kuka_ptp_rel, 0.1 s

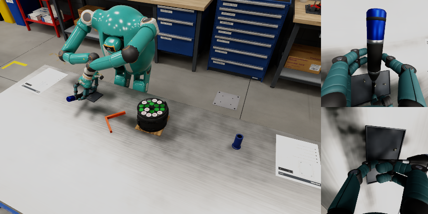R joints 49 35 -61 129 29 -105 86, 344 -82 21, 32 -1 -95, 95 -3 32, 0, tips 0 0 145, 12 11 108, -12 11 109. L joints 99 32 -98 102 -131 47 14, 484 -86 74, 40 -38 -83, -21 -92 32, 28, tips 0 23 145, 12 -22 146, -12 -22 146. Torso joints 462. Base. Camera 1305 875 1007, -68 -31 -67, -41 91 -1

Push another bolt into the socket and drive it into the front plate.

L: PTP_REL {A1 -1.91, A2 1.78, A3 0.66, A4 0.35, A5 -2.09, A6 -3.82, A7 -0.61}
L: GRIP(13.1)
